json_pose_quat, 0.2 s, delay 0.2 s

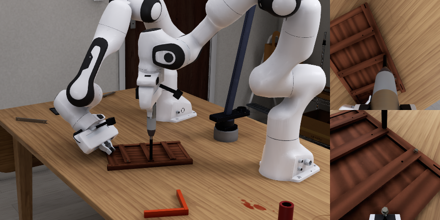R 499 -76 29, -39 69 -61, 87 50 0, 2. L 413 72 209, -1 1 -100, 71 71 0, 32. Camera 1359 1529 774, -54 -78 -31, -83 56 2
{"right": {"position": [0.499, -0.076, 0.029], "rotation": [0.380, -0.449, -0.778, -0.221], "gripper": 0.002}, "left": {"position": [0.413, 0.072, 0.209], "rotation": [0.005, -0.382, -0.924, -0.001], "gripper": 0.032}}

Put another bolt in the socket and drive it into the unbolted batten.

{"right": {"position": [0.498, -0.075, 0.021], "gripper": 0.000}, "left": {"position": [0.413, 0.071, 0.214], "gripper": 0.000}}
